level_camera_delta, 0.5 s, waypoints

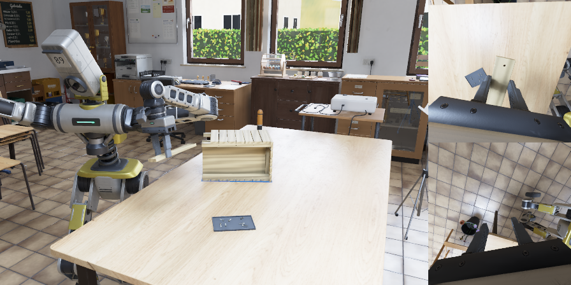R -772 367 1121, 1 100 1, -14 -1 99, 50. L -168 379 1124, 14 99 -9, -79 16 58, 36. Base. Camera 662, 0 29 96, 100 0 0

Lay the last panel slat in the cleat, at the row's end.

R527499487499494501500 L525500520499494500490 B405487663
